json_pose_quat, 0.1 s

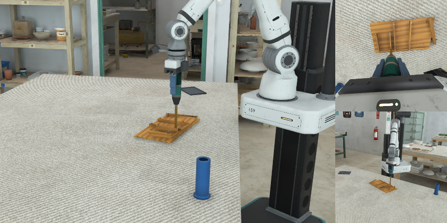R 438 -212 941, 0 0 -100, -94 -35 0, 35. Base. Camera 1557 851 1335, -68 -67 -30, -71 71 1
{"arm": {"position": [0.438, -0.212, 0.941], "rotation": [0.002, 0.823, -0.568, 0.000], "gripper": 0.035}, "base": [0.000, 0.000, 0.000]}

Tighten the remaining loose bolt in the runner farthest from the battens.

{"arm": {"position": [0.438, -0.212, 0.945], "rotation": [0.002, 0.827, -0.561, -0.001], "gripper": 0.025}}
